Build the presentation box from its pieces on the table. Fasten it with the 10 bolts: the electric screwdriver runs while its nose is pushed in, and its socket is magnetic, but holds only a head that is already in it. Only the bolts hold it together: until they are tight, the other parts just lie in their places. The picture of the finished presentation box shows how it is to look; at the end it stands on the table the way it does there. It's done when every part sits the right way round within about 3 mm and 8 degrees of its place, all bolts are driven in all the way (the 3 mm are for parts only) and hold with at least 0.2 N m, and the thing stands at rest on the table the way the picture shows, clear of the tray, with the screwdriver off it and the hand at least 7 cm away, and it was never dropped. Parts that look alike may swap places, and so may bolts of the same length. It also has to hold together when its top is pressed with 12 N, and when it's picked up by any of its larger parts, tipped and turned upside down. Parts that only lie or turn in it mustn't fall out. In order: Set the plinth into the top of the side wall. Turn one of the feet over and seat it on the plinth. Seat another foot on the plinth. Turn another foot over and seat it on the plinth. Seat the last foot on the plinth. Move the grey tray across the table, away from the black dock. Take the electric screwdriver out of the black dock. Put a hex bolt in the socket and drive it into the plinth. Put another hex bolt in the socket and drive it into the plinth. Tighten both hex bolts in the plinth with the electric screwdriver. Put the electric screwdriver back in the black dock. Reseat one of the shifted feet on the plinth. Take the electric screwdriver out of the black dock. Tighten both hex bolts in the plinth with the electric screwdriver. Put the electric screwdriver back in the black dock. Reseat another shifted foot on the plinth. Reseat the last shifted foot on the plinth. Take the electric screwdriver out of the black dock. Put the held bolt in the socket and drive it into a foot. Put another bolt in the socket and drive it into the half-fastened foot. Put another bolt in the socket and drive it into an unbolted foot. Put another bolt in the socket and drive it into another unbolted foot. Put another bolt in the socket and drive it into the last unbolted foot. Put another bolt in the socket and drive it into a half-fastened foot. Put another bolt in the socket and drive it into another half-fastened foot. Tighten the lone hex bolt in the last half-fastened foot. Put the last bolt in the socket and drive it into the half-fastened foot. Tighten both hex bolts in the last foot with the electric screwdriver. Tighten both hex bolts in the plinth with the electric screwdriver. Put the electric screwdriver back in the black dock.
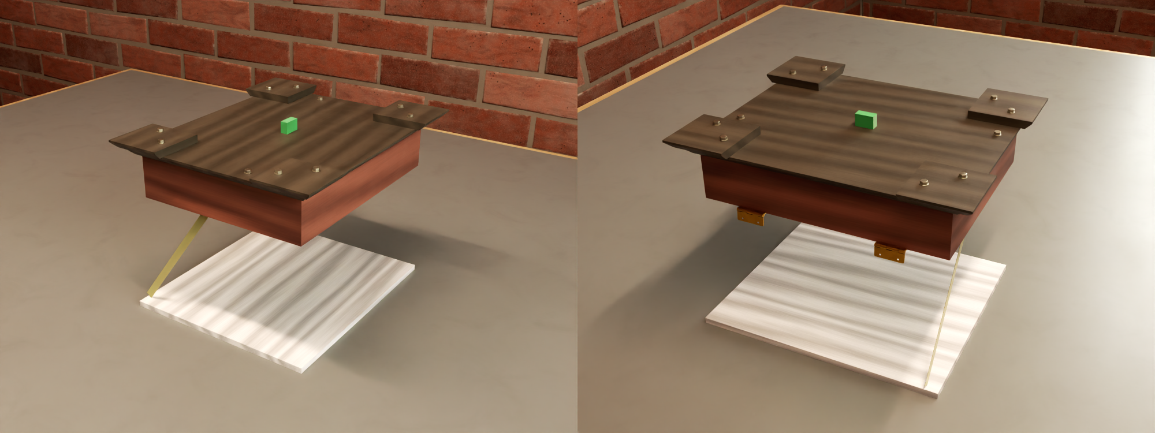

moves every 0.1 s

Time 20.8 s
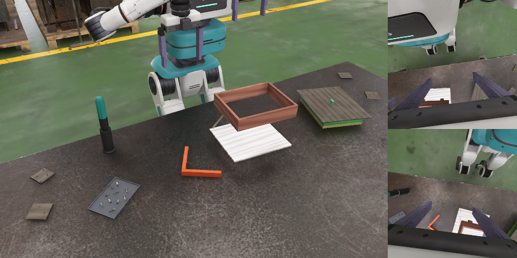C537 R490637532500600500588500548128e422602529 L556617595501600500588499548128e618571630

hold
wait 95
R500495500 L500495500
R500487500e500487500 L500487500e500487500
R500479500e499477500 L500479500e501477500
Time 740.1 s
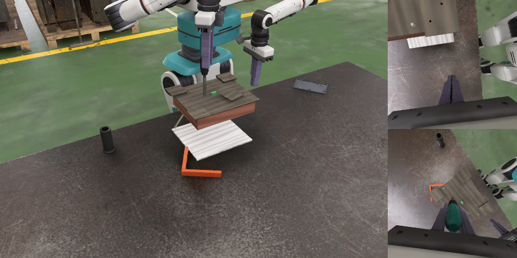C537 R511622497500600499527501596027e444587511 L562673556500600500452500588002e616596607

L498500499
L495500498
L491500496
L487500492
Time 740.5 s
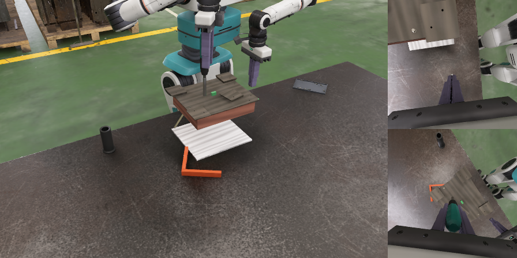C537 R511622497500600499527501596027e444587511 L559673555500600501452500588002e614596606

L483500490
L481499491
L484498493
L490499495
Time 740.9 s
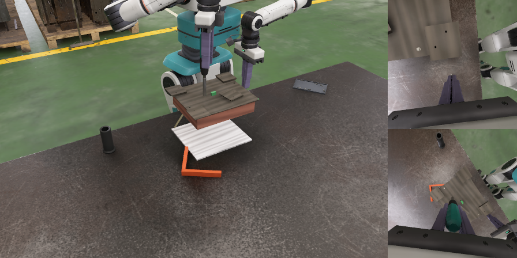C537 R511622497500600499527501596027e444587511 L552673551500600501452500588002e608597601

L494499497
hold
hold
hold
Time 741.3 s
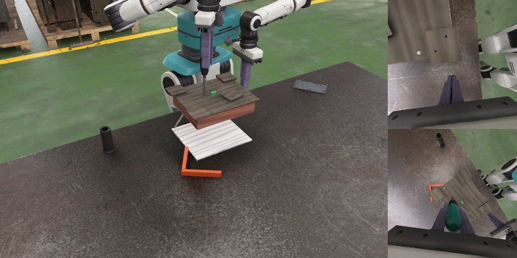C537 R511622497500600499527501596027e444587511 L551673551500600500452500588002e606597600

hold
hold
hold
hold
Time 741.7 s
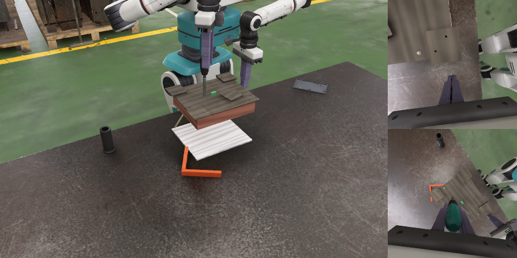C537 R511622497500600499527501596027e444587511 L551673551500600500452500588002e606597600

hold
hold
hold
hold
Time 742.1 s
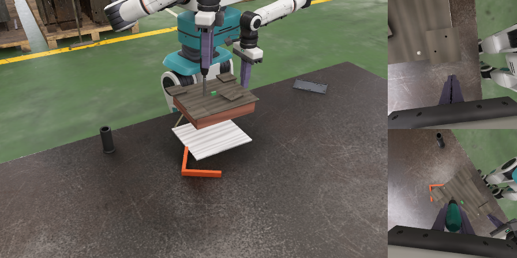C537 R511622497500600499527501596027e444587511 L551673551500600500452500588002e606597600

hold
hold
hold
hold
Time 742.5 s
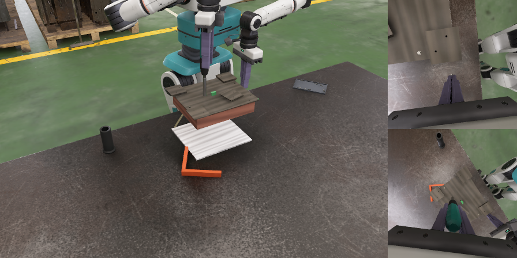C537 R511622497500600499527501596027e444587511 L551673551500600500452500588002e606597600

hold
hold
hold
hold
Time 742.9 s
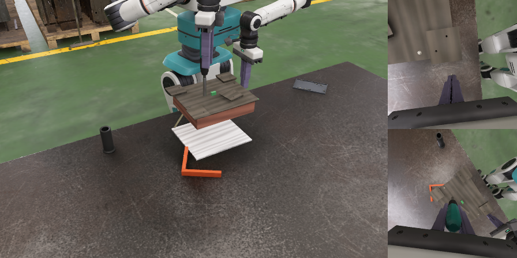C537 R511622497500600499527501596027e444587511 L551673551500600500452500588002e606597600

hold
hold
hold
hold
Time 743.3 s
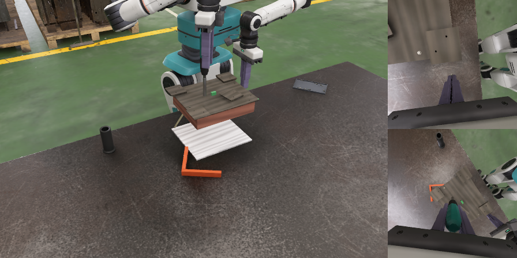C537 R511622497500600499527501596027e444587511 L551673551500600500452500588002e606597600

hold
hold
hold
hold
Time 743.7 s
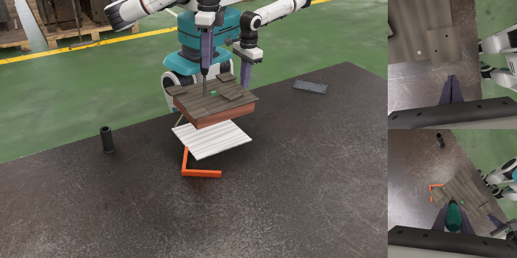C537 R511622497500600499527501596027e444587511 L551673551500600500452500588002e606597600

hold
hold
hold
hold
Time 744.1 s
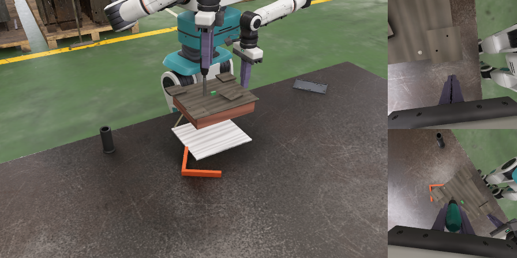C537 R511622497500600499527501596027e444587511 L551673551500600500452500588002e606597600

hold
hold
hold
hold
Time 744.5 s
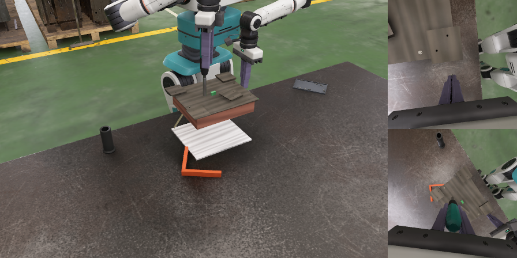C537 R511622497500600499527501596027e444587511 L551673551500600500452500588002e606597600

hold
hold
hold
hold
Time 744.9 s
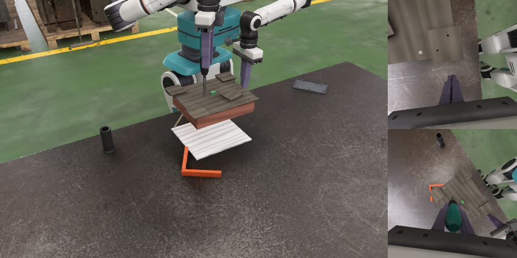C537 R511622497500600499527501596027e444587511 L551673551500600500452500588002e606597600

hold
hold
hold
hold
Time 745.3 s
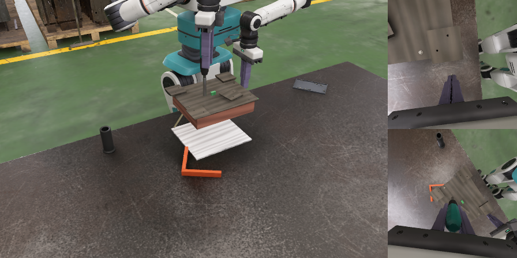C537 R511622497500600499527501596027e444587511 L551673551500600500452500588002e606597600

hold
hold
hold
hold
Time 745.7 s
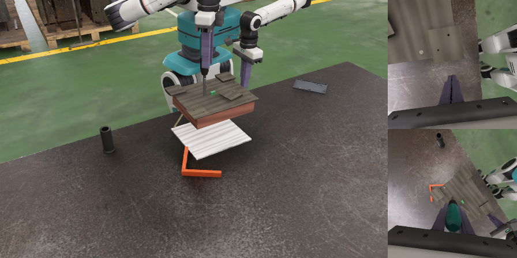C537 R511622497500600499527501596027e444587511 L551673551500600500452500588002e606597600

hold
hold
hold
hold
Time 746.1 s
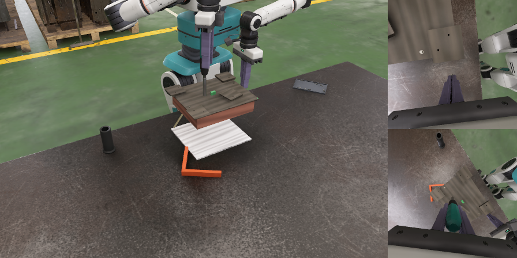C537 R511622497500600499527501596027e444587511 L551673551500600500452500588002e606597600

hold
hold
hold
hold
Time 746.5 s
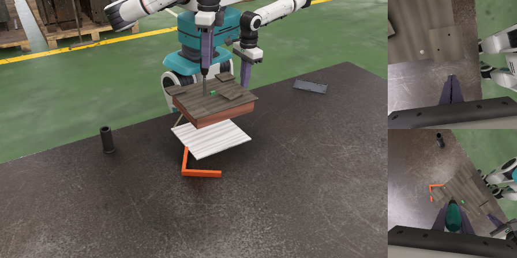C537 R511622497500600499527501596027e444587511 L551673551500600500452500588002e606597600

hold
hold
hold
hold
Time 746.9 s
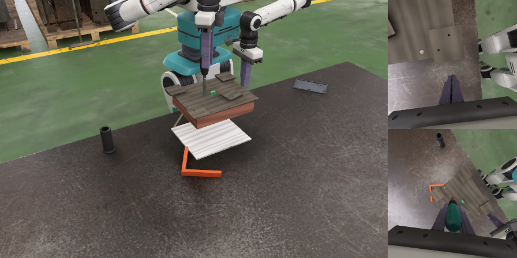C537 R511622497500600499527501596027e444587511 L551673551500600500452500588002e606597600

hold
hold
hold
hold
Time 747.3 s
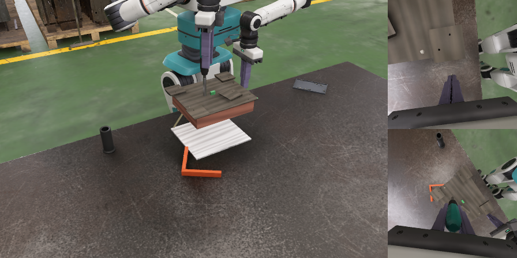C537 R511622497500600499527501596027e444587511 L551673551500600500452500588002e606597600

hold
hold
hold
hold
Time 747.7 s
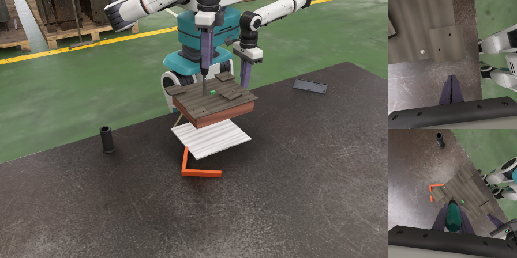C537 R511622497500600499527501596027e444587511 L551673551500600500452500588002e606597600

hold
hold
hold
hold
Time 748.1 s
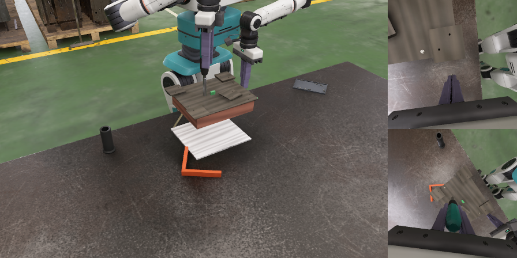C537 R511622497500600499527501596027e444587511 L551673551500600500452500588002e606597600

hold
hold
hold
hold
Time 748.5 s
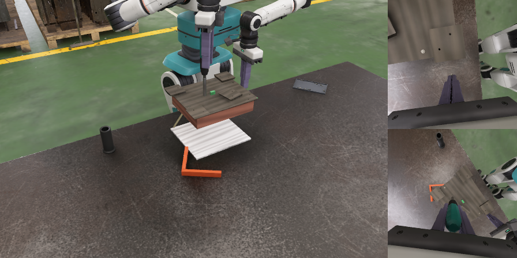C537 R511622497500600499527501596027e444587511 L551673551500600500452500588002e606597600

hold
hold
hold
hold
